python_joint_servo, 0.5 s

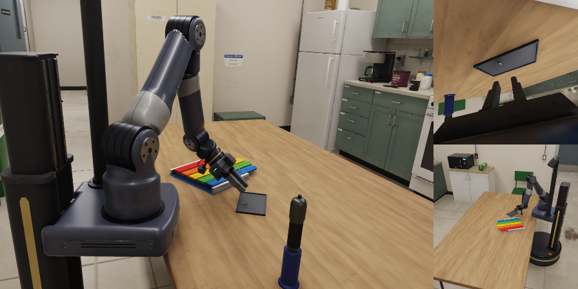R joints -60 46 116 -85 49 -22, 378 212 65, 71 -27 -65, 35 94 0, 26. Torso joints 472. Base. Camera 234 -770 522, 5 95 -30, 100 -4 4
arm.servo_j([-1.044, 0.811, 2.033, -1.482, 0.850, -0.390])
arm.gripper.move(0.026)
torso.move(0.472)
base.move(0.000, 0.000, 0.000)

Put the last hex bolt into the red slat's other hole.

arm.servo_j([-1.037, 0.927, 2.069, -1.722, 0.877, -0.178])
arm.gripper.move(0.028)
